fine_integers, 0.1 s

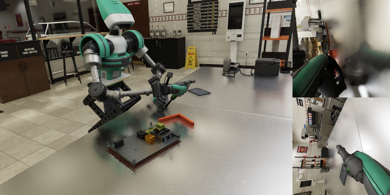R 581 -42 165, -18 96 20, 83 26 -50, 0, tips 66 95 80, 22 46 77, 5 44 76, -11 41 75, -29 45 75. L 494 -104 3, 75 0 -66, 0 100 0, 0, tips 18 -39 106, 19 -51 107, 7 -45 65, -10 -42 59, -22 -41 53. Base. Camera 1034 -1159 484, -51 80 -32, 85 52 -6
58116,-4195,16456,-11522,-8074,-7108,0,6560,9506,8012,2189,4579,7706,473,4383,7619,-1133,4129,7471,-2864,4461,7509,49424,-10395,282,-24,22906,-31,0,1808,-3853,10591,1933,-5069,10711,683,-4452,6493,-986,-4171,5855,-2157,-4123,5313,0,0,0

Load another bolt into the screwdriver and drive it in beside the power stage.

58497,-4423,16527,-11523,-7953,-7134,0,6447,9523,8043,2215,4648,7435,473,4477,7296,-1153,4227,7243,-2879,4479,7404,49513,-10409,270,-21,22894,-28,0,1834,-4092,10476,2029,-4761,10578,681,-4458,6492,-992,-4171,5854,-2103,-4044,5383,3,-17,-2
